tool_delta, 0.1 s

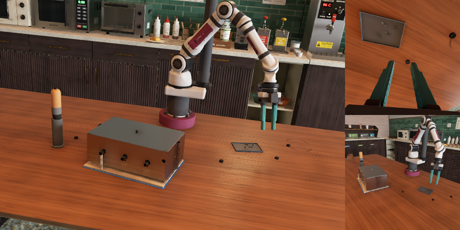R 421 488 1259, 6 96 -27, 98 0 21, 33. Camera 1355, 3 35 94, 100 -8 0

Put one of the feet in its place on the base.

R512551518497498494500
